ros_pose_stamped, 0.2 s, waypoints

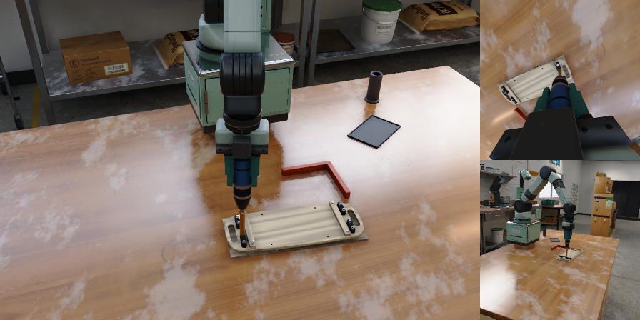R 463 -132 945, 2 0 -100, -34 -94 -1, 36. Camera 1178 -361 1541, -77 24 -59, 30 95 0
pose: {position: {x: 0.4629, y: -0.1316, z: 0.9446}, orientation: {x: -0.985, y: 0.171, z: -0.007, w: 0.002}}
gripper: {position: 0.0362}

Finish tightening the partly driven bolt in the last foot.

pose: {position: {x: 0.4629, y: -0.1316, z: 0.9410}, orientation: {x: -0.985, y: 0.171, z: -0.008, w: 0.002}}
gripper: {position: 0.0268}
